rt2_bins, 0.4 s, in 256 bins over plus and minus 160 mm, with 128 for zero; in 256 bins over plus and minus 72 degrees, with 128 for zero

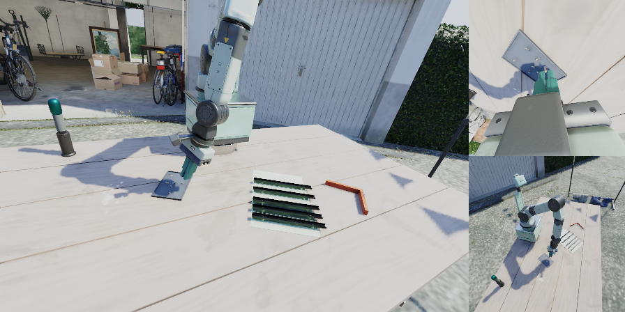R 295 -225 63, -14 -29 -95, 88 40 -25, 5. Camera 861 -373 451, -77 43 -47, 43 90 11

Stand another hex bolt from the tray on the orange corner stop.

0 180 175 135 108 134 148 239
